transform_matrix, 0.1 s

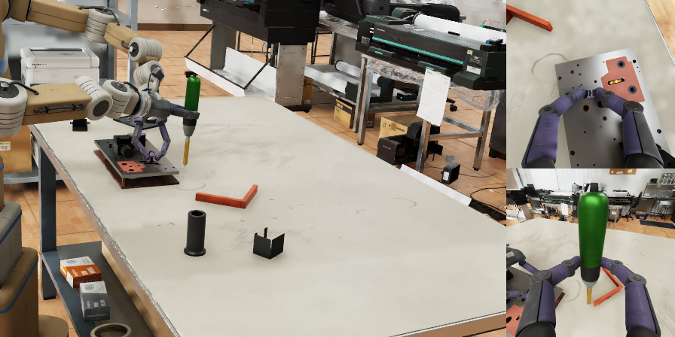R 598 -81 994, 68 69 -25, 71 -70 -2, 23, tips 0 -20 145, 0 20 145. L 496 78 821, 12 -55 -83, -98 -22 0, 12, tips 0 13 146, 0 -16 146. Base. Camera 684 -1806 1457, 5 94 -33, 100 -2 8
right matrix: 0.192 0.710 0.678 0.598 0.168 -0.704 0.690 -0.081 0.967 -0.018 -0.255 0.994; gripper: 0.023; thumb: 0.000 -0.020 0.145; index: 0.000 0.020 0.145
left matrix: 0.183 -0.976 0.120 0.496 -0.808 -0.219 -0.547 0.078 0.560 0.003 -0.829 0.821; gripper: 0.012; thumb: 0.000 0.013 0.146; index: 0.000 -0.016 0.146
base: 0.000 0.000 0.000

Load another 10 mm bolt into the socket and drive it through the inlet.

right matrix: 0.191 0.710 0.678 0.597 0.169 -0.704 0.690 -0.081 0.967 -0.017 -0.254 0.995; gripper: 0.000; thumb: 0.000 0.006 0.133; index: 0.000 -0.018 0.123
left matrix: 0.184 -0.976 0.120 0.496 -0.808 -0.219 -0.546 0.078 0.559 0.003 -0.829 0.821; gripper: 0.005; thumb: 0.000 0.008 0.146; index: 0.000 -0.012 0.146
